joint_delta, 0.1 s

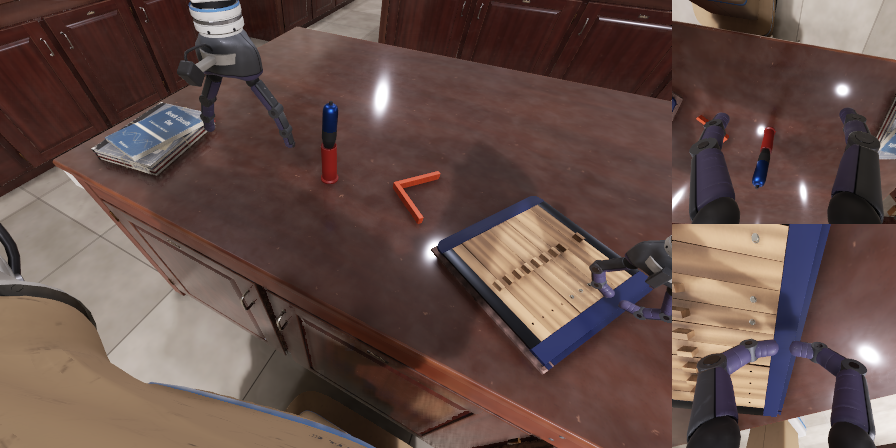R joints 98 9 -136 42 -61 36 -113, 533 -287 44, 0 0 -100, -45 -89 0, 11, tips 0 -14 130, 0 14 130. L joints -33 147 35 94 -69 42 57, 410 369 260, 0 0 -100, -17 99 0, 126, tips 0 75 146, 0 -74 146. Torso joints 438. Base. Head 28 50. Camera 96 37 542, 56 30 -77, 47 -88 0

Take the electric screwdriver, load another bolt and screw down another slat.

R489502513493495486494501t500500500i500499500 Lt500499501 B500500500 E499500
